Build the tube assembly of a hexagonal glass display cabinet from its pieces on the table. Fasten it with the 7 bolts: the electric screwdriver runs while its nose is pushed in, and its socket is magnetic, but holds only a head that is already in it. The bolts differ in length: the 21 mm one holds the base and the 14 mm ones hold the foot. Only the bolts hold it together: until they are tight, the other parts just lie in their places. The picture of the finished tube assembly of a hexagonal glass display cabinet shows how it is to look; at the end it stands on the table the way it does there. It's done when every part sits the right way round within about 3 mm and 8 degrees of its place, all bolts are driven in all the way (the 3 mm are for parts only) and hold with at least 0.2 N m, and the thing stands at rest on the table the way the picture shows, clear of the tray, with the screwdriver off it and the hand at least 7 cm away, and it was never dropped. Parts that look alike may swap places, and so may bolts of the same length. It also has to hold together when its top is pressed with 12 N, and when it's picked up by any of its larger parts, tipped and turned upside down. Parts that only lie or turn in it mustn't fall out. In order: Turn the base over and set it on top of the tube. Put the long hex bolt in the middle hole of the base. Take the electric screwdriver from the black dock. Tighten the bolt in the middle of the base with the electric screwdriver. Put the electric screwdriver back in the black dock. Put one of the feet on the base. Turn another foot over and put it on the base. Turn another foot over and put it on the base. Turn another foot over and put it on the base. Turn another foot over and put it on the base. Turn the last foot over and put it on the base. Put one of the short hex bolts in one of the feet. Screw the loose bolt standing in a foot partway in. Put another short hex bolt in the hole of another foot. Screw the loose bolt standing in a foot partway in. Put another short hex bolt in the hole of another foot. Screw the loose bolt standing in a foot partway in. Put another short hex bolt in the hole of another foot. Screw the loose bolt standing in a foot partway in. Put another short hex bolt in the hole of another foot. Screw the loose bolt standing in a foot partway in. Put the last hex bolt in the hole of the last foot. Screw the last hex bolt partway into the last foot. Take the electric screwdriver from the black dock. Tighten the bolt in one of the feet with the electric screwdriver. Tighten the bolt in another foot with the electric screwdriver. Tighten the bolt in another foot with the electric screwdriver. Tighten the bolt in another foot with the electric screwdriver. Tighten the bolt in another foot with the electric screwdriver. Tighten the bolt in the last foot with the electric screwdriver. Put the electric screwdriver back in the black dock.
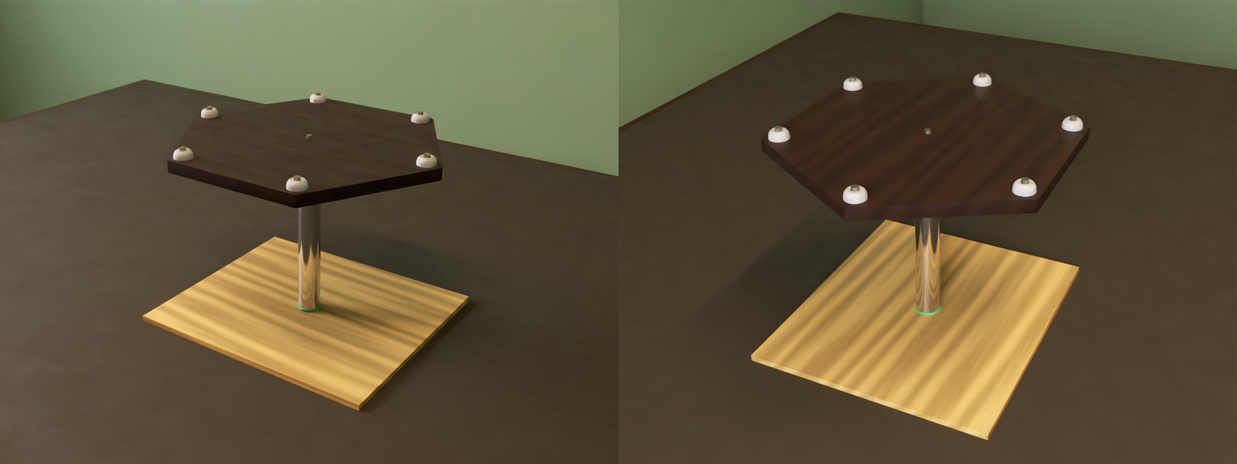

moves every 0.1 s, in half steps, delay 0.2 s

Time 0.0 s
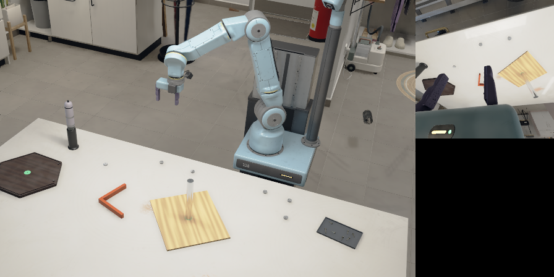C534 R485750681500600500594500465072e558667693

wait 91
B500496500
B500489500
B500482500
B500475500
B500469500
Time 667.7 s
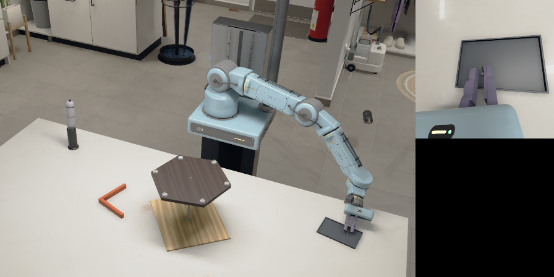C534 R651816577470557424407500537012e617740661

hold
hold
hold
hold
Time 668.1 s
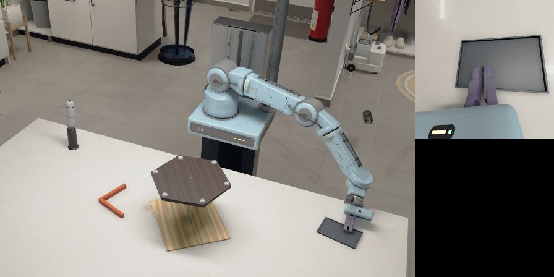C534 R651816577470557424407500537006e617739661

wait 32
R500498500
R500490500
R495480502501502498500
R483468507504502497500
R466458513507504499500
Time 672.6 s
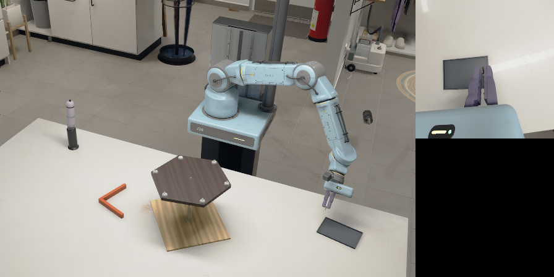C534 R626794587467571437411500546006e609697660

R417446532516510495500
R417448532517512493500
R414448533516512491500
R414446533516510491500
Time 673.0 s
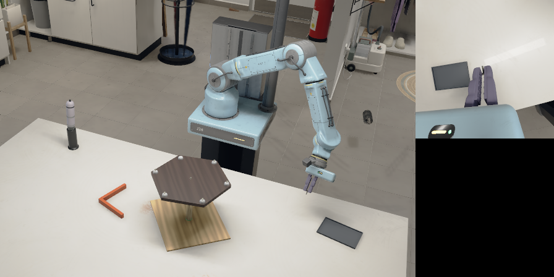C534 R609783594467579448414498551006e596678661

R414446533515510492500
R412444532515512492500
R413446530516510491500
R414450529516510491500
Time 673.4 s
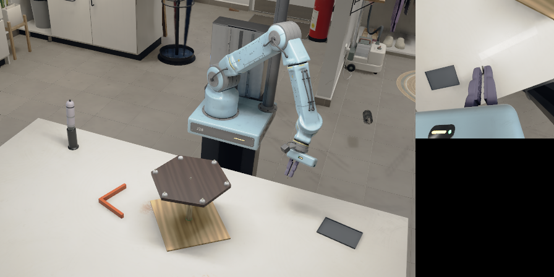C534 R590771602469586460418497557006e579661662

R415456527516510491500
R410464524516510491500
R404476518516510491500
R401488510515510490500
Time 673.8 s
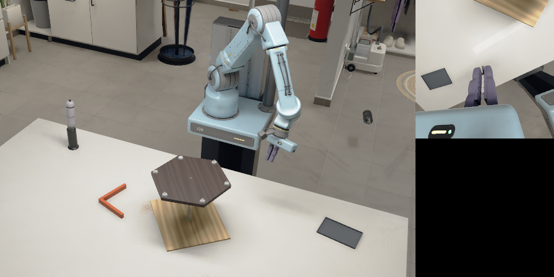C534 R572761609473592472422496563006e560649666

R397496506515510490500
R395502505515510490500
R397502506513510489500
R395500505513510489500
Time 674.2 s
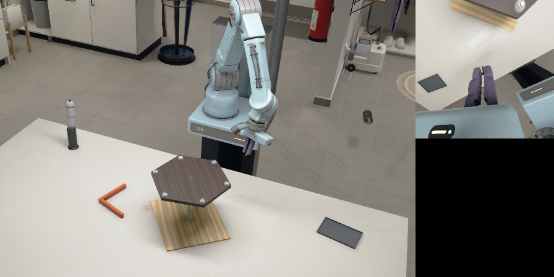C534 R550757612479596485427495568006e543645668

R398500504513510489500
R396502503515510490500
R398500504513510489500
R399500502513510489500
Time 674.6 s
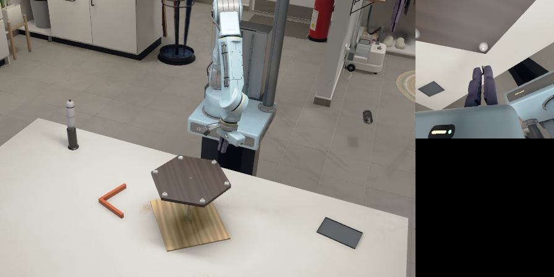C534 R528757613486599495432494573006e527645668

R399502502513510489500
R410506502510508490500
R427508504509508491500
R446510503507506495500e469516490
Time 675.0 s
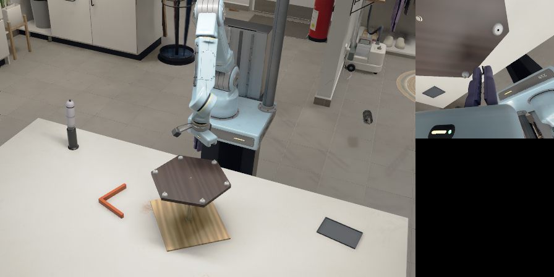C534 R506758614495600506437492577006e512648667

R470512500504502497500
R488510501
hold
hold
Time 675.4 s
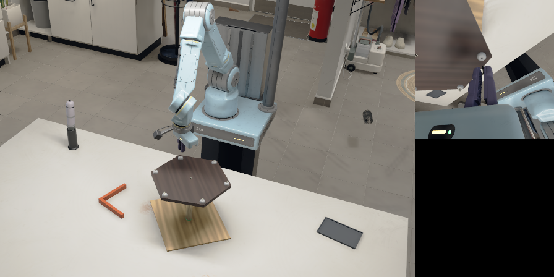C534 R494760615500599511439492579006e504651666

hold
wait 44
R500502500
R500504500
R498506499
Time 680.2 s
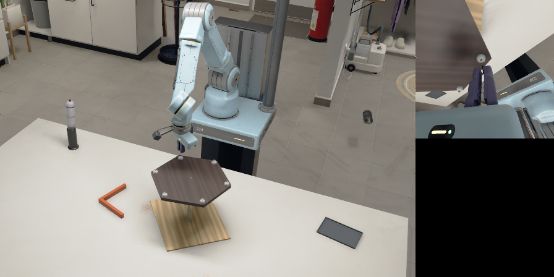C534 R493760615500599511439492579006e504651665

R499506497
R499508497
R499510497
R498510499
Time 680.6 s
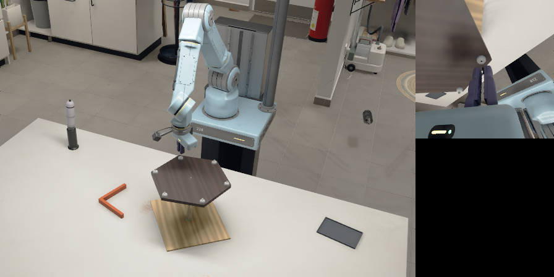C534 R493761615500599511439492579006e504652665

R498508499
R500506500
R500506500
R500506500
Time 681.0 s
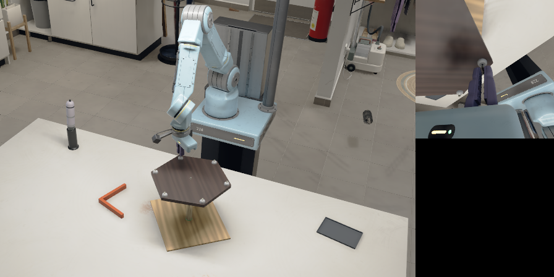C534 R493764614500599511439492579006e503653663

R500506500
R500506500
R500500500
hold
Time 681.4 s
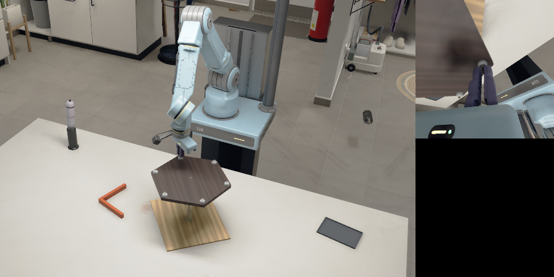C534 R493765614500599511439492579006e503653663

hold
hold
hold
hold
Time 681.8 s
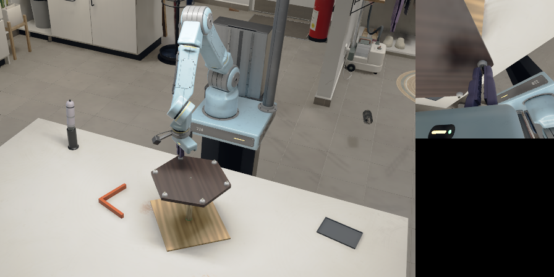C534 R493765614500599511439492579006e503654663

hold
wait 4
R501502503501502498500
R502502501507502490500
R502502501516500484500
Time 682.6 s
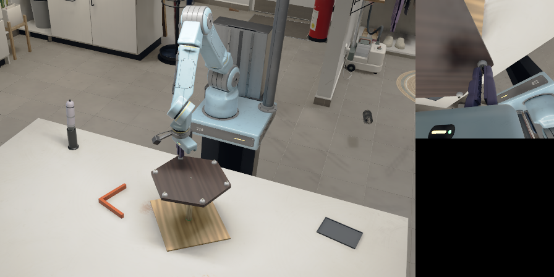C534 R493765614500599511439492579006e503653663

R500502500520500476500
R498502499521500473500
R497502496524500472500
R496504495522500476500e450546480
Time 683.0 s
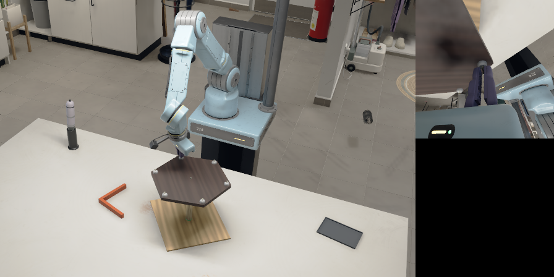C534 R493765614514597522438491578006e498657661

R497504496517500482500
R498504499e471522498
R503504499
R499506502e485506503
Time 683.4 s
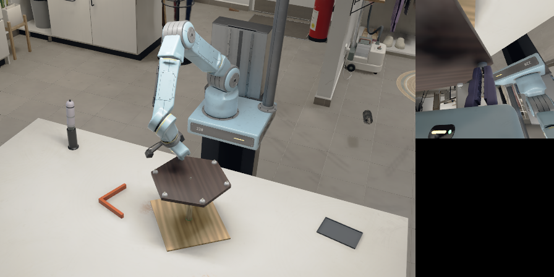C534 R493766614529589535437490577006e488666657

hold
hold
R500502500
hold
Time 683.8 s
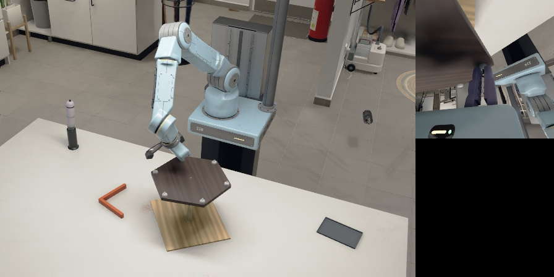C534 R493767614529589535437490577006e485668657

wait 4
R500502500500500500507
R500500500
R500500500500500500514
R500500500500500500512
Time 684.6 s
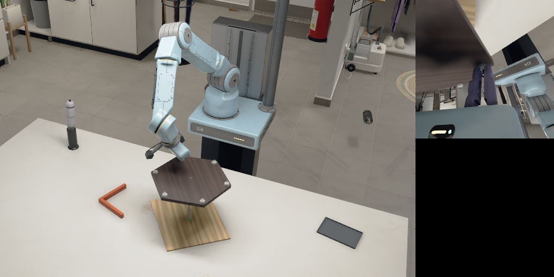C534 R493767614529589535437490577006e485668657

hold
hold
R499498502497500501500
R498496504487498511500
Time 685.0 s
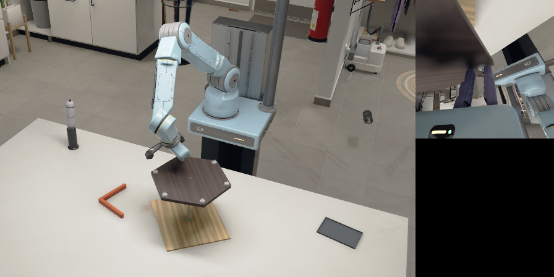C534 R493767614529589535437490577018e485668657

R497496505475498521500
R501496507469498524500
R499498506466498525500
R500500504466498525500
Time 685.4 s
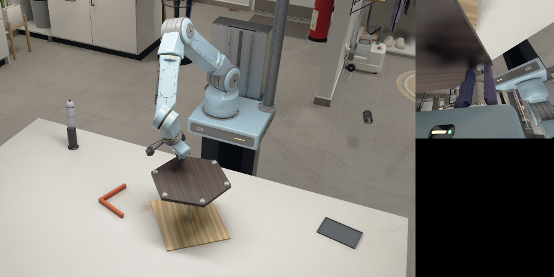C534 R492766614522594527437493577018e487663661

R504500502469496524500
R500502500480488516500
R499500497493474505500
R495502497498458499500
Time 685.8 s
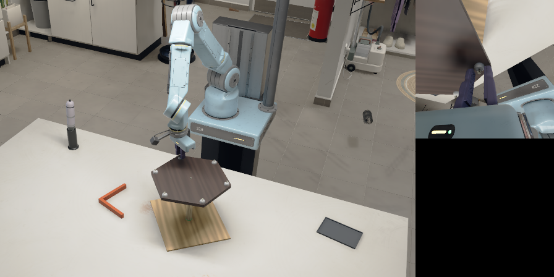C534 R492766615503600503436499577018e496653667

R497500496500446500500
R499500497500450500500
R499500497500462500500
R498500499500480500500e484506505
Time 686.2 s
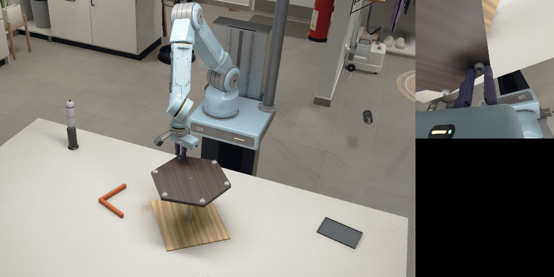C534 R492766615500600500417500556018e494653668

hold
hold
R500500500500500500500
hold
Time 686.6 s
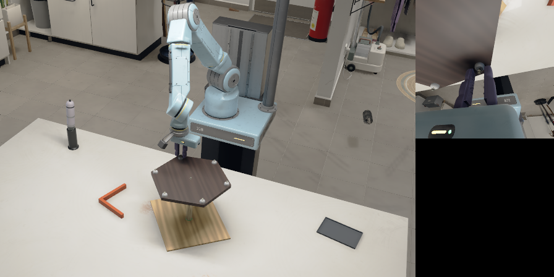C534 R492766615500600500408500540018e491654669

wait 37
R503500499
R504500497
R506500497
R506500497
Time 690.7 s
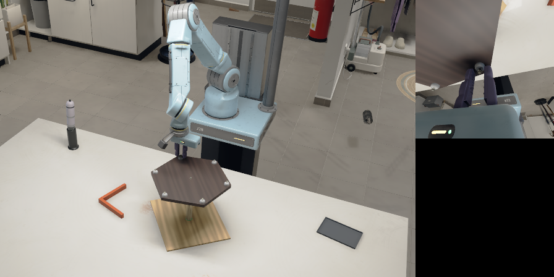C534 R492766615500600500408500540018e491654669

R505500498
hold
hold
R500500500500500500482
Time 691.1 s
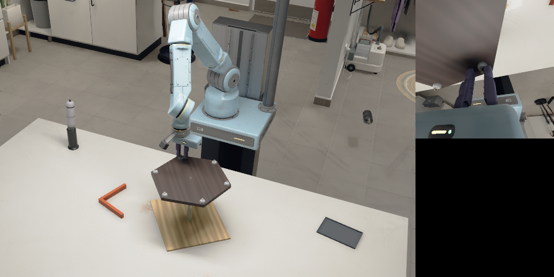C534 R493766614500600500408500540018e492654669

hold
hold
hold
hold
hold
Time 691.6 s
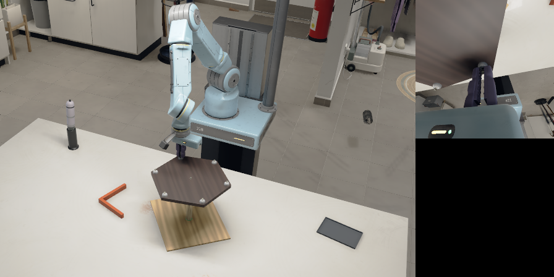C534 R493766614500600500408500540006e492654669

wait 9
R499500502
R497500505
R499500506
R499500506
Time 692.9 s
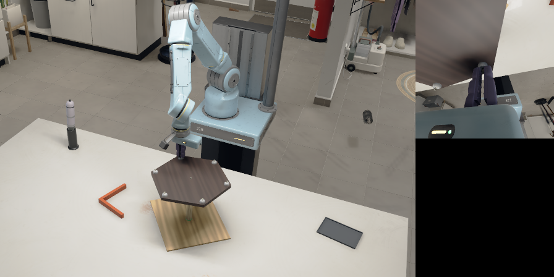C534 R493766614500600500408500540006e492654669

R498502504
R498504504
R500504500
R498504499
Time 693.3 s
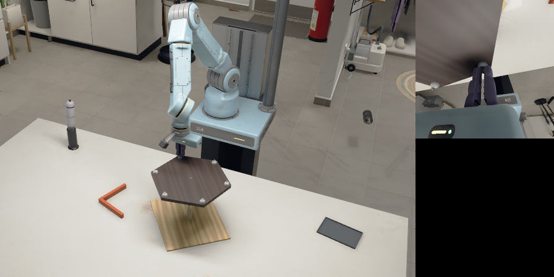C534 R493766615500600500408500540006e492654669

R499506497
R503506499
R503506504
R500506504
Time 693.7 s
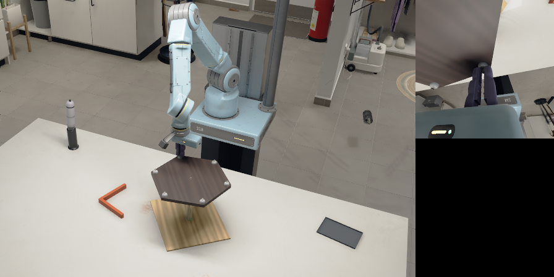C534 R493766615500600500408500540006e491654669

hold
R496506500
hold
R498506499
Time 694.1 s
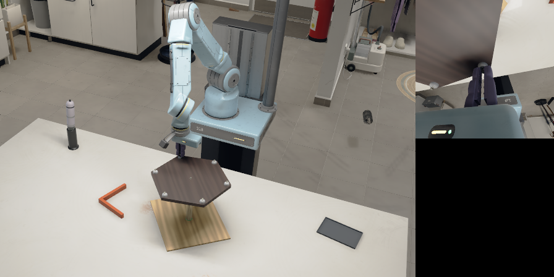C534 R493766616500600500408500540006e492654670

R501504498
hold
hold
hold
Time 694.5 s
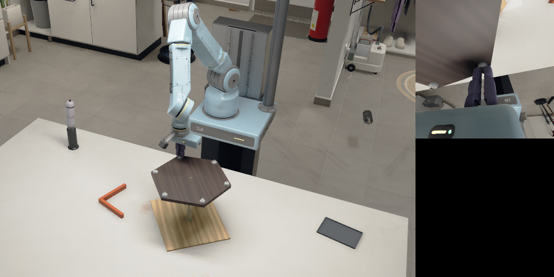C534 R493767616500600500408500540006e491654669

hold
hold
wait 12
R500504500500506500500
R500504500502526505500
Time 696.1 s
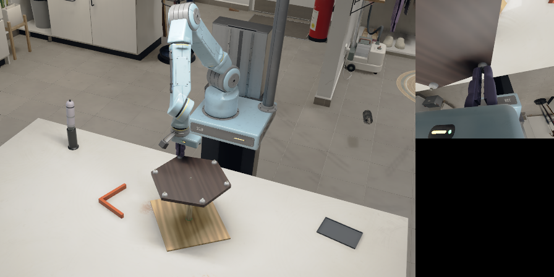C534 R493767616500600500408500540006e491654669

R502504501504552509500
R502504501503580506500
R502506501502600501500
R502506501500606500500
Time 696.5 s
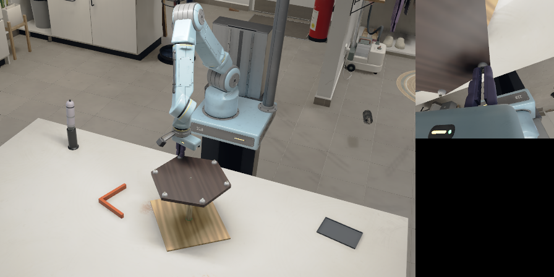C534 R493767616497600503423496563006e495653668

R502504501500606500500
R503504499500606500500
R503504499502608501500
R503506499501608503500
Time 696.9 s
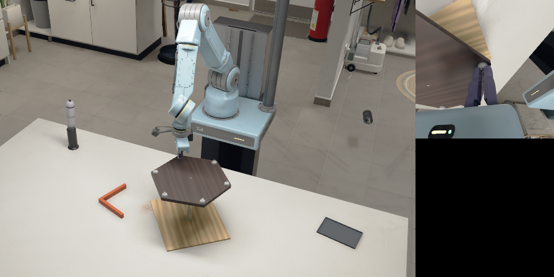C534 R493767616500600504491496599006e501653665

R503506499499608502500
R501506498500608500500
R501506498503606499500e535502485
R501506498502608501500
